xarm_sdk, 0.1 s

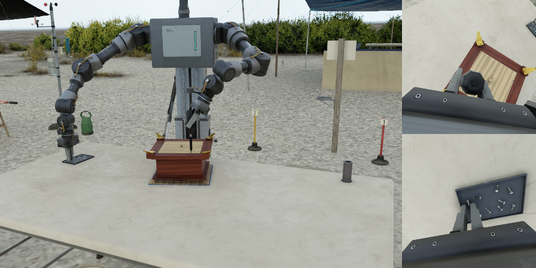R 432 -569 26, 0 0 -100, -94 34 0, 10. L 627 131 276, 24 -52 -82, -91 -42 0, 31. Base. Camera 2355 507 698, -95 -18 -26, -18 98 -2
right.set_servo_cartesian([432.2, -568.6, 26.2, 179.9, 0.0, -109.6])
right.set_gripper_position(73)
left.set_servo_cartesian([627.1, 130.6, 275.8, 179.9, -35.1, -64.9])
left.set_gripper_position(243)
base.move(0.0, 0.0, 0.0)

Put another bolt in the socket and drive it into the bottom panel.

right.set_servo_cartesian([431.5, -569.9, 22.0, 180.0, -0.1, -109.6])
right.set_gripper_position(75)
left.set_servo_cartesian([627.5, 129.5, 274.6, 179.9, -35.1, -64.9])
left.set_gripper_position(3)
